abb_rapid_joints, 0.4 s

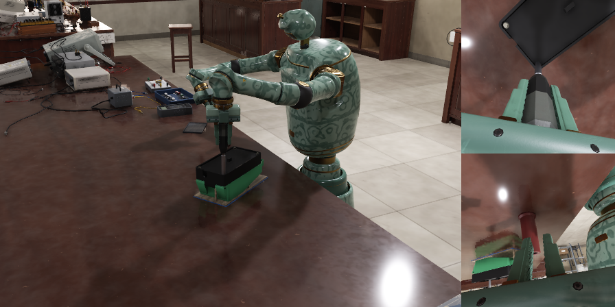R joints 78 53 -68 95 149 -99 132, 477 -189 118, -30 63 -72, -91 -42 0, 16. L joints 108 50 -74 51 130 -135 -49, 601 491 239, 1 0 -100, -98 17 -1, 29. Torso joints 225. Base. Camera 982 2056 843, -23 -90 -37, -97 25 -1
T_ROB_R: MoveAbsJ [78.2,53.3,-68.3,94.6,148.9,-99.5,131.9], vmax, fine, tool0;
T_ROB_R: g_MoveTo 15.6;
T_ROB_L: MoveAbsJ [107.8,49.9,-74.0,51.1,130.3,-135.5,-49.2], vmax, fine, tool0;
T_ROB_L: g_MoveTo 29.0;
Set_torso [224.9];
Set_base [0.0,0.0,0.0];

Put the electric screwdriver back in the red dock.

T_ROB_R: MoveAbsJ [77.1,52.8,-66.5,94.6,148.6,-100.6,133.0], vmax, fine, tool0;
T_ROB_L: MoveAbsJ [102.7,48.5,-63.5,50.1,127.4,-141.3,-46.5], vmax, fine, tool0;
T_ROB_L: g_MoveTo 19.1;
